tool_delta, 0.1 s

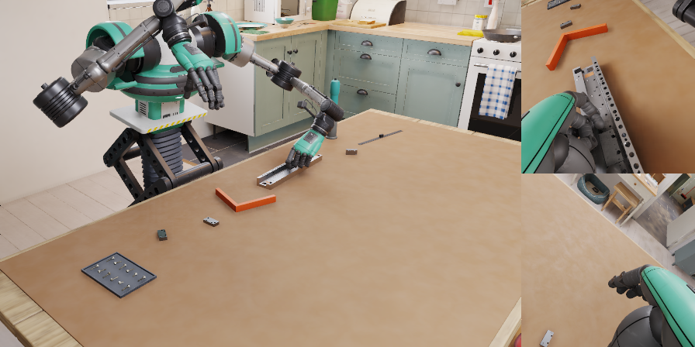R -138 320 1165, 0 100 0, 75 0 -66, 96, tips 15 -12 123, 21 106 124, 4 106 125, -13 107 122, -28 104 102. L 120 643 1507, -23 95 21, 58 -4 81, 29, tips 16 -16 107, 16 -77 107, 6 -44 74, -10 -40 66, -21 -39 60. Base. Camera 658, 0 41 91, 100 -1 0

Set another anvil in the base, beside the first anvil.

R500500500 L501500494500497500496t500497500i500503500m500500500r500500500l500500499 B500500500
